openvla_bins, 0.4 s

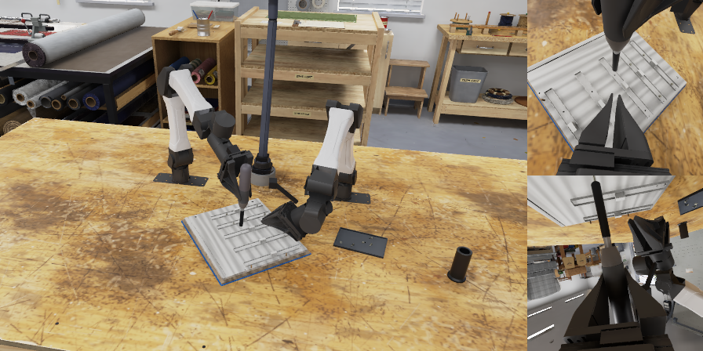R -55 56 1192, 50 75 -43, 83 -27 49, 31. L 5 130 1230, -70 46 55, 34 -46 82, 9. Camera 798, 2 -87 -49

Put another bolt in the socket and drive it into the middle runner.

129 139 133 131 123 131 90 128 128 128 128 128 128 29
